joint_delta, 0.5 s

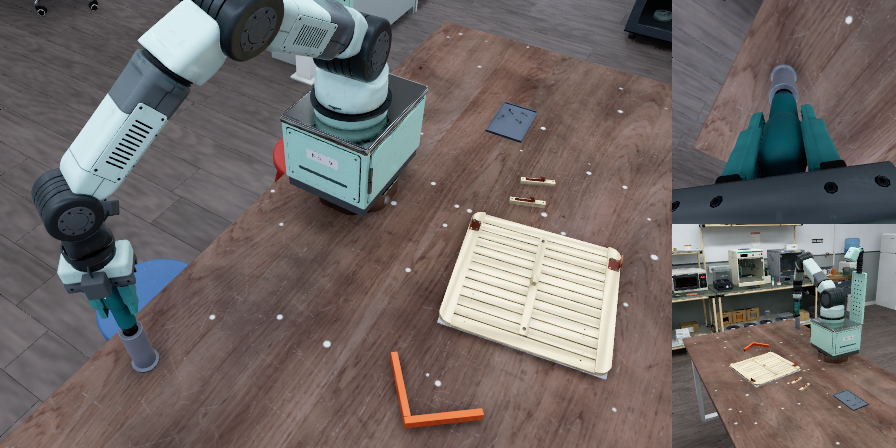R joints 86 52 -20 81 21 50 -66, -78 -599 176, 0 0 -100, 73 69 0, 34. Camera 485 -836 903, -37 57 -73, 84 54 0

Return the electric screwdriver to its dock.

R501511504502504484498466
